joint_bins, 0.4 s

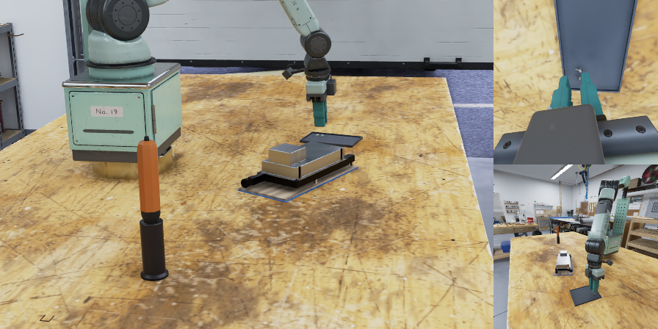R joints -42 60 -7 90 24 25 24, 431 326 49, 5 14 -99, -10 -98 -14, 17. Camera 637 -1728 570, -19 94 -30, 98 19 -2

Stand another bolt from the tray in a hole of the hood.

107 144 100 103 134 162 181 46
